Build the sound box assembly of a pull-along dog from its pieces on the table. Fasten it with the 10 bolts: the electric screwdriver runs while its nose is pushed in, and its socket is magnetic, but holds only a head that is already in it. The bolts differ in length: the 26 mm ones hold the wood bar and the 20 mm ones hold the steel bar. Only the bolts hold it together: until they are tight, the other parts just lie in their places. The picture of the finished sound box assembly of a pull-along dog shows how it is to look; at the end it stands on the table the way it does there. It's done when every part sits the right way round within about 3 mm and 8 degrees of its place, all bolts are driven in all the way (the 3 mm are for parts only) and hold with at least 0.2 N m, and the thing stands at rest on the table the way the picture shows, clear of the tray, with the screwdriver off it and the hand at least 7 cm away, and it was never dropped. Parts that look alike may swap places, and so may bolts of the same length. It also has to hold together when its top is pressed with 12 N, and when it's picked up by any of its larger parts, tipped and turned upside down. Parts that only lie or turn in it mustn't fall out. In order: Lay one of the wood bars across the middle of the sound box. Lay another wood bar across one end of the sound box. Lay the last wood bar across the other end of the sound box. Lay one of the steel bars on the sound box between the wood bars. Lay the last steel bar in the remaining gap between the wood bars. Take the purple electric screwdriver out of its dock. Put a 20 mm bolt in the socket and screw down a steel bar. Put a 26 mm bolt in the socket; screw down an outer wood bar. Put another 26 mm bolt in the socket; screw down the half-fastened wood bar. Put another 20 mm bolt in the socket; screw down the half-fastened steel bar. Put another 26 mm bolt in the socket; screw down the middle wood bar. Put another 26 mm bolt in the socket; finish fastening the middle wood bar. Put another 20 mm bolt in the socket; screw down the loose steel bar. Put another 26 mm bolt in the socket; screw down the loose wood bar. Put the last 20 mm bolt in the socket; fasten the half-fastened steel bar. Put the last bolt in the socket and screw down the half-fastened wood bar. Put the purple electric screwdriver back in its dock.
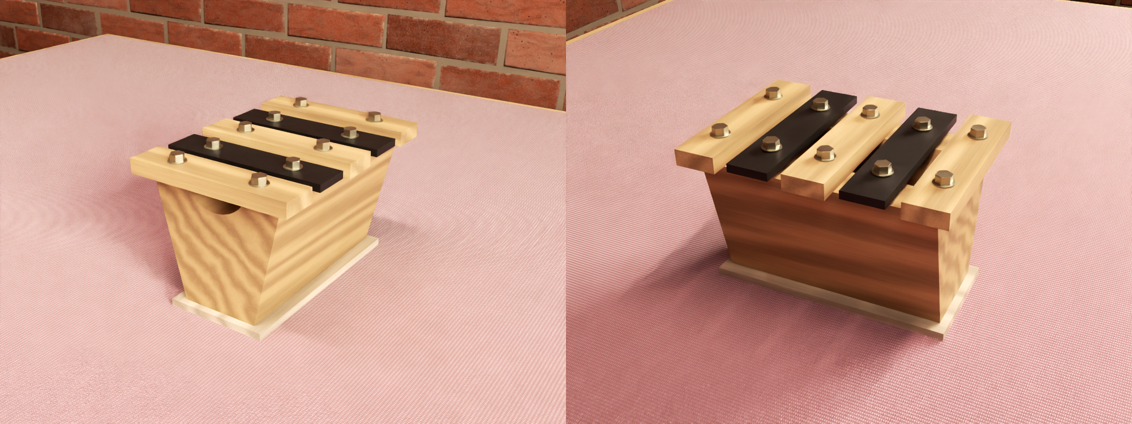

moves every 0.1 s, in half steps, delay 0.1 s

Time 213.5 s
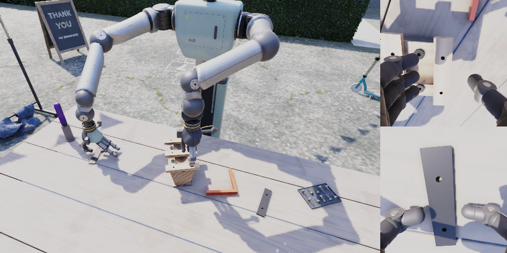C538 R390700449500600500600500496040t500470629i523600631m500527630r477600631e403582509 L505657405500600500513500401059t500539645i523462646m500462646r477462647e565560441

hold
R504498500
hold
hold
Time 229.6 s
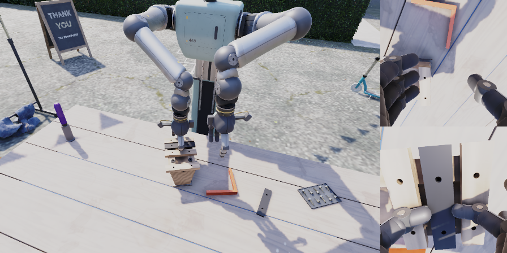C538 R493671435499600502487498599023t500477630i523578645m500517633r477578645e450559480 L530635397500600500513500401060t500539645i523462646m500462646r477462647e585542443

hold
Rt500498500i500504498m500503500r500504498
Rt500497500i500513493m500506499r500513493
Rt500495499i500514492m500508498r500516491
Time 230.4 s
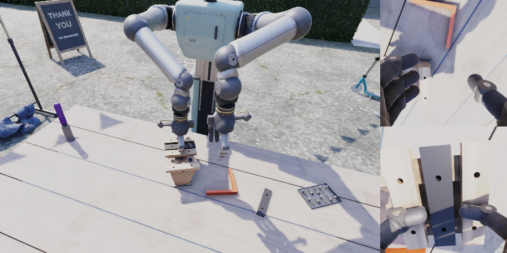C538 R493671435499600502487498599036t500472629i523595635m500525631r477596634e450559480 L530635397500600500513500401060t500539645i523462646m500462646r477462647e585542443

Rt500501500i500504497
Rr500501499
hold
hold
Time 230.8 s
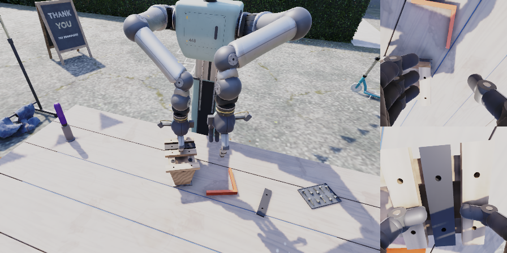C538 R493671435499600502487498599036t500472629i523603629m500526631r477602629e450559480 L530635397500600500513500401060t500539645i523462646m500462646r477462647e585542443

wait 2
R498498502r500502498
R498496502
R498494504
R496486504
R492474500
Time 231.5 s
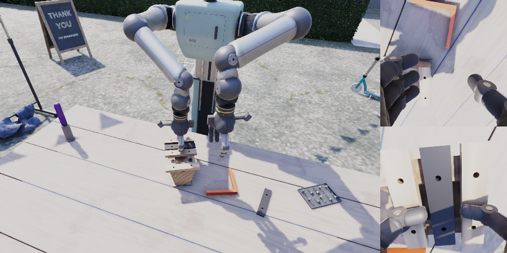C538 R493670436499600502487498599036t500473629i523603629m500526631r477601631e450558480 L530635397500600500513500401060t500539645i523462646m500462646r477462647e585542443

R486464499t500497500m500503500
R476456501t500495500m500505500
R470454501
R468456499e484466509
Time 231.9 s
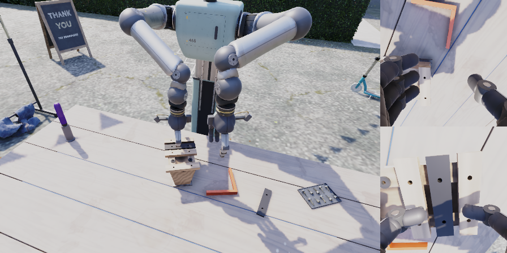C538 R489662435499600502487498599042t500470629i523603629m500529631r477601631e446553481 L531635397500600500513500401060t500539645i523462646m500462646r477462647e585542443

R474464499
R484478501
R492490502
hold
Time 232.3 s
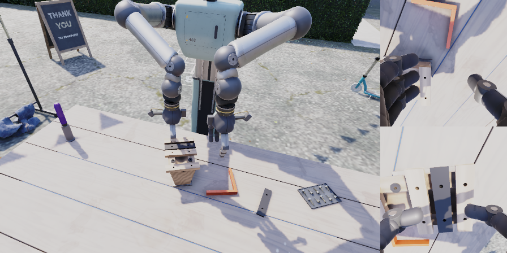C538 R485656434499600502487498599045t500468629i523603629m500531631r477601631e443547483 L530635397500600500513500401060t500539645i523462646m500462646r477462647e585542443

hold
hold
hold
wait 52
B500506500
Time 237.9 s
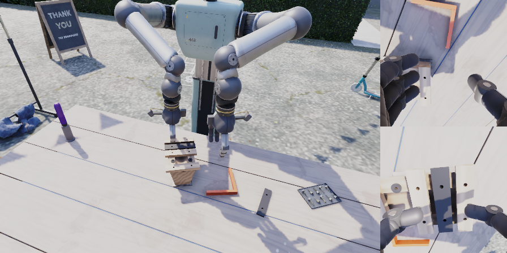C538 R485656434499600502487498599045t500468629i523603629m500531631r477601631e443547483 L530635397500600500513500401060t500539645i523462646m500462646r477462647e585542443

B500519500
B500534499
B500544499
R514498499500500502500 B500546500
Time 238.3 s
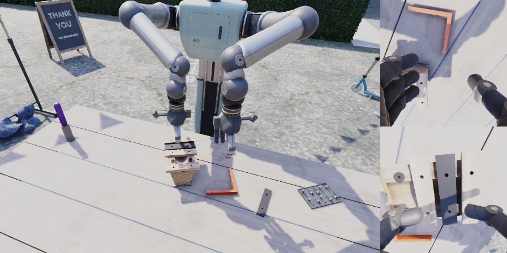C538 R492656432499600502487498599045t500468629i523603629m500531631r477601631e450547481 L538635394501600500512500401060t500539645i523462646m500462646r477462647e592542441

B500540501
B500527500
B500511500
hold
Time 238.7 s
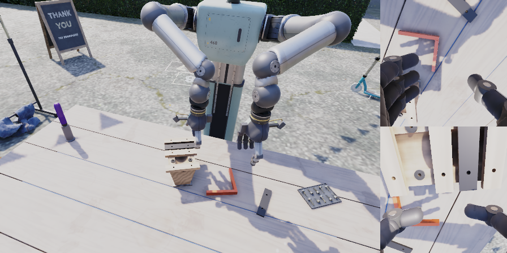C538 R510656426498600502487498599045t500468629i523603629m500531631r477601631e466547475 L556636388499600500513500401060t500539645i523462646m500462646r477462647e608542435

hold
hold
hold
hold
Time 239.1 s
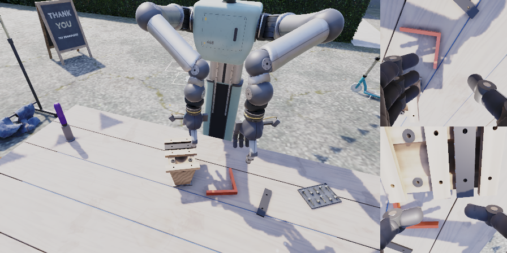C538 R507656427499600501487498599045t500468629i523603629m500531631r477601631e465547475 L552635390500600500513500401060t500539645i523462646m500462646r477462647e608542435

hold
hold
hold
hold
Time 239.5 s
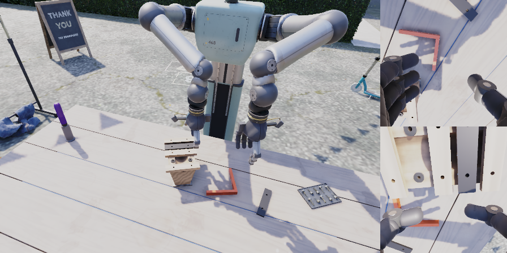C538 R508656426498600502487498599045t500468629i523603629m500531631r477601631e466547475 L554635389500600500513500401060t500539645i523462646m500462646r477462647e609542435

hold
hold
hold
hold
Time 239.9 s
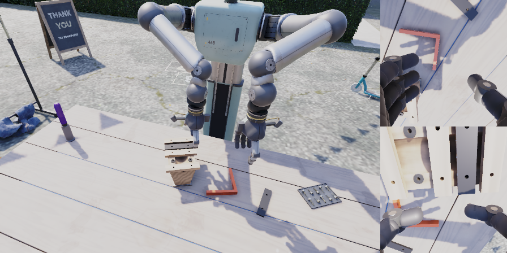C538 R508656426499600502487498599045t500468629i523603629m500531631r477601631e466547475 L554635389500600500513500401060t500539645i523462646m500462646r477462647e608542435

Lt500501500i500498501m500499500r500498500
Lt500509502i500484502m500491502r500486501
Lt500518504i500466499m500479503r500470500
Lt500527502i500452490m500470501r500451490
Lt500529498i500459487m500473498r500457487
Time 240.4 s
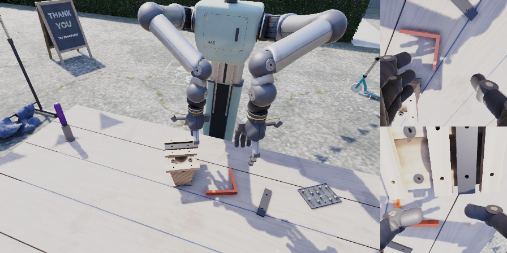C538 R508656426499600502487498599045t500468629i523603629m500531631r477601631e466547475 L554635389500600500513500401076t500547647i523446648m500453649r477448648e609542435

Li500468484r500467483
Lt500512497r500482488
Lt500505498i500491493
Lr500497498
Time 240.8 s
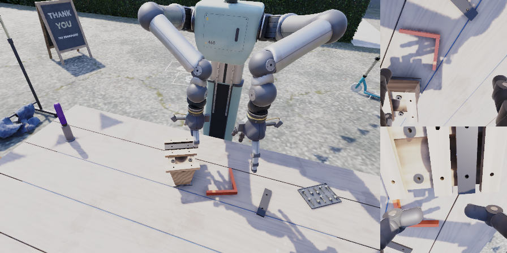C538 R508656426499600502487498599045t500468629i523603629m500531631r477601631e466547475 L554635389500600500513500401126t500573646i523401632m500427647r477402632e609542435

Lr500498499
hold
hold
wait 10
L502500504500498500500t500498500m500502500
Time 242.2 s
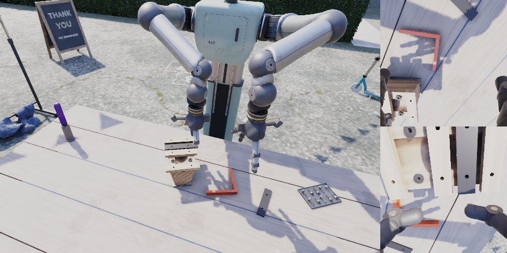C538 R508656426499600502487498599045t500468629i523603629m500531631r477601631e466547475 L554635389500600500513500401126t500575645i523398630m500426647r477397629e609542435

L508512504500494500500t500494500m500505500
L516526503500486500500t500491500m500508500
L526540503500478500500t500490500m500510500
L532550505500472500500t500490500m500510500
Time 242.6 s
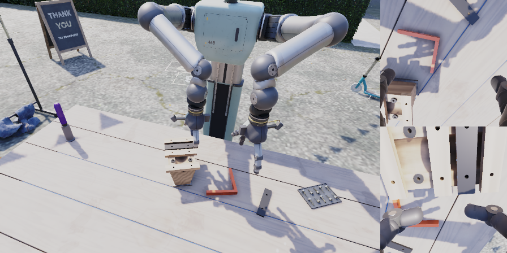C538 R508656426499600502487498599045t500468629i523603629m500531631r477601631e466547475 L556640389500600500520500402117t500568645i523398630m500433647r477397629e610544435

L538558508498468500500t500492499m500510499
L542562510498466500500t500493499m500510499
L544562508500464500500t500494500m500510500
L542560506500464500500t500494500m500510500
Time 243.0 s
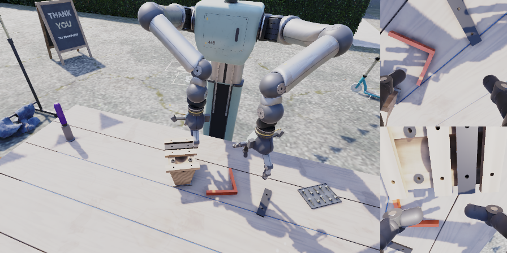C538 R508656426499600502487498599045t500468629i523603629m500531631r477601631e466547475 L565653390500600500544500410094t500558645i523398629m500446646r477397629e617552434

L544560506500464500500t500493500m500511496
L544560506500466500500t500492500m500512492
L544558506500466500500t500491500m500511488
L544556508498466500500t500491497m500510488e520532505
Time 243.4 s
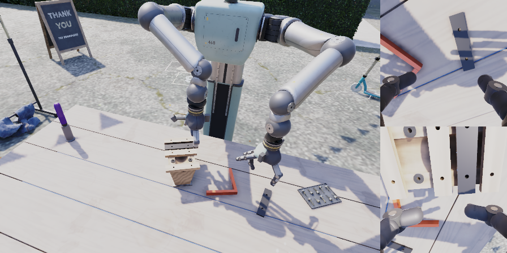C538 R508656426499600502487498599045t500468629i523603629m500531631r477601631e466547475 L575667391500600500566500425072t500551645i523398629m500461641r477397629e624561435

Re504504498 L542556508498466500500t500491494m500509491
L540554508500468500500t500491491m500503496e514534505
L536550510500472500500t500491489m500503499
L526532503498478500500t500491489
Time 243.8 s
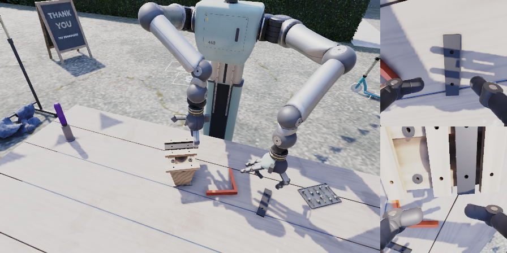C538 R508656426499600502487498599045t500468629i523603629m500531631r477601631e466548475 L584679392500600500583500444051t500540639i523398629m500471631r477397629e629568436

L518524507500486500500t500492494m500501500
L508512504500492500500t500496502i500502502m500510497r500502501
Lt500490501i500505504m500520491r500504504
Lt500484496i500506505m500526485r500506505
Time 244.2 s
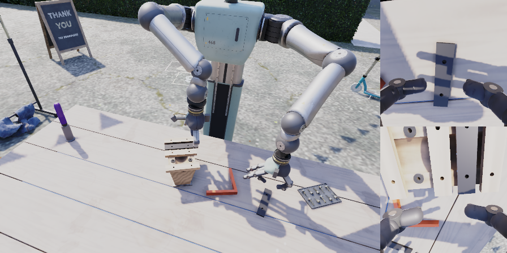C538 R508656426499600502487498599045t500468629i523603629m500531631r477601631e466547475 L587684392500600500588500452037t500531632i523398630m500477629r477399630e631572437

Lt500487492i500506505m500515492r500506505
Lt500503498i500495496m500484508r500497497
Lt500510501m500477512
Lt500510502
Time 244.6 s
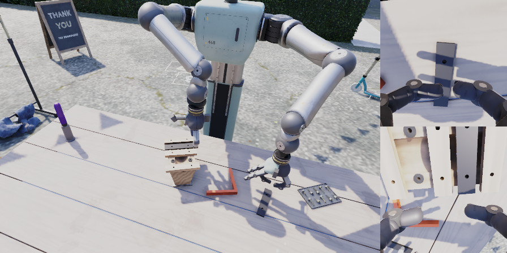C538 R508656426499600502487498599045t500468629i523603629m500531631r477601631e466547475 L587684392500600500588500452018t500522628i523401632m500486626r477401632e631572437

Li500498498m500491502
Lt500503500
hold
Li500498498
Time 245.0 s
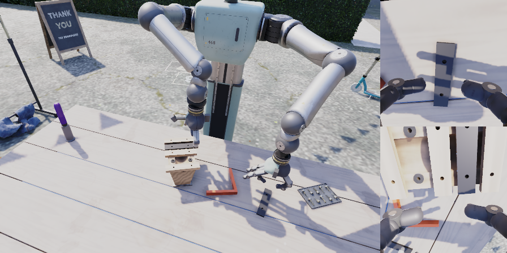C538 R508656426499600502487498599045t500468629i523603629m500531631r477601631e466547475 L587684392500600500588500452039t500529629i523399631m500472631r477398629e631572437

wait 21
L498498502
L496504498
L490514492
L487528485
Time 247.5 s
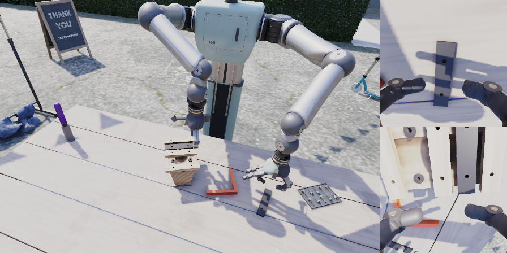C538 R508656426499600502487498599045t500468629i523603629m500531631r477601631e466547475 L587685392500600500588500452040t500530629i523399631m500472631r477398629e631572437

L485538479
L485542477498498500500
L485542479
L489538485
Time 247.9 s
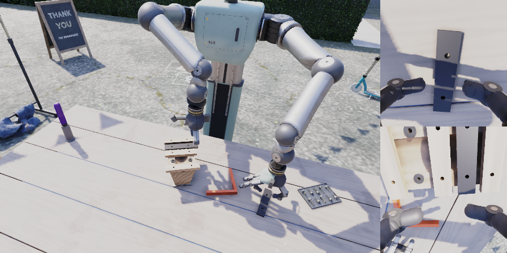C538 R508656426499600502487498599045t500468629i523603629m500531631r477601631e466547475 L584694387500600500588500453041t500530629i523399631m500472631r477398629e623578435

L492532492
L498522498
L496518502r500501501
L492514504r500502502
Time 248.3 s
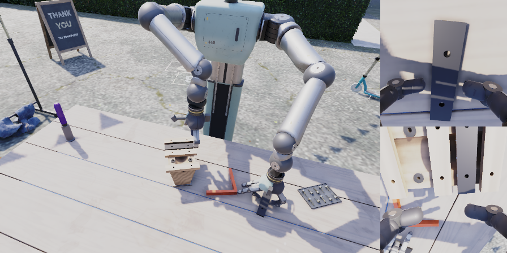C538 R508656427499600502487498599045t500468629i523603629m500531631r477601631e466547475 L583700384499600500588501453040t500530629i523399631m500472631r477395626e617583435

L490510506r500502502
Lr500503503
L490506506r500504504
hold
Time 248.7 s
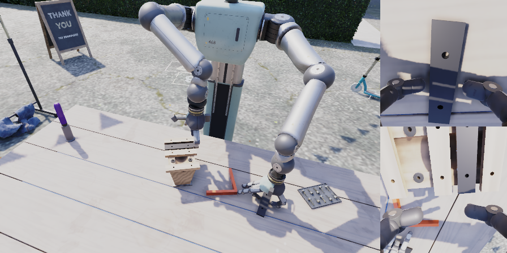C538 R508656426499600502487498599045t500468629i523603629m500531631r477601631e466547475 L583701384497600500588503453041t500530629i523399631m500472631r477394625e617584436

Lr500505505
Lr500507506
hold
Lr500507507
hold
Lr500508507
hold
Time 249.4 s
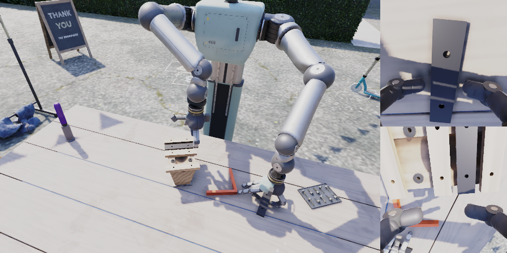C538 R508656427499600502487498599045t500468629i523603629m500531631r477601631e466547475 L583700384496600500588504452041t500530629i523399631m500472631r477395627e618584435

hold
Lr500509508
hold
Lr500509508
Lr500507506
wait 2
L492508506r500508507
L492510506r500510508
